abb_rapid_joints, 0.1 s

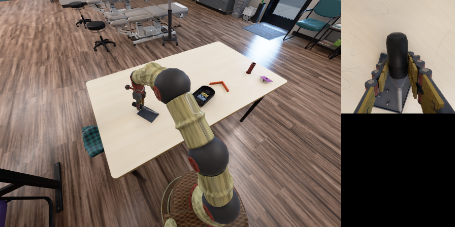R joints -25 35 14 75 9 49 131, 679 336 59, 6 15 -99, 93 -37 0, 36. Torso joints 71. Base. Camera 51 186 793, 58 -8 -81, -13 -99 0
MoveAbsJ [-24.9,35.4,14.0,75.2,8.7,48.6,131.5], vmax, fine, tool0;
g_MoveTo 35.6;
Set_torso [71.1];
Set_base [0.0,0.0,0.0];

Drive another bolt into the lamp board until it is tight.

MoveAbsJ [-24.4,34.6,14.5,76.1,9.3,47.7,130.1], vmax, fine, tool0;
g_MoveTo 0.0;
